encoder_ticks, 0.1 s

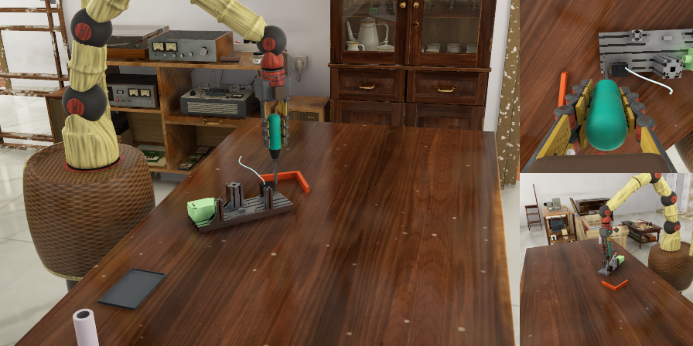R joints -5 14 18 93 0 55 53, 605 56 201, -1 0 -100, -74 -67 0, 36. Torso joints 129. Base. Camera 1085 -1554 809, -29 87 -39, 95 29 -4
1987,2213,2247,3103,2049,2677,2654,36,129,0,0,2048

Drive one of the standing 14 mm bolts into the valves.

1989,2200,2219,3082,2038,2756,2657,26,129,0,0,2048
